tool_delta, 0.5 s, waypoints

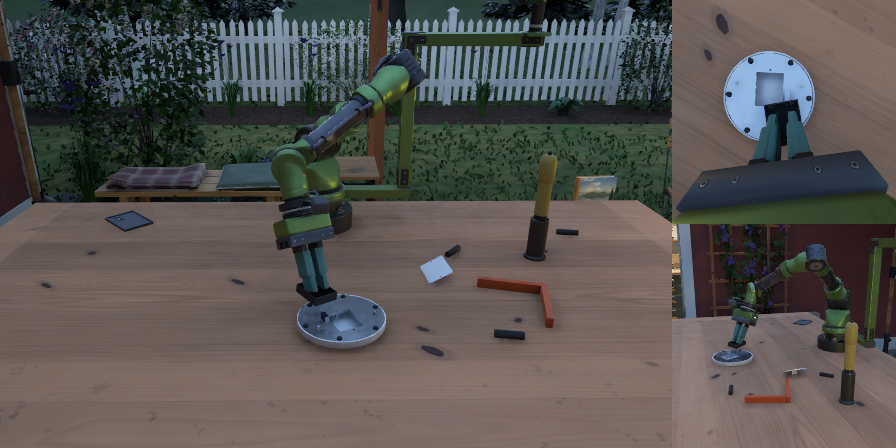R -36 471 865, 22 90 -38, -77 -8 -63, 14. Camera 539, 0 38 92, 100 0 0

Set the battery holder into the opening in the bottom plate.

R545483536496507525496
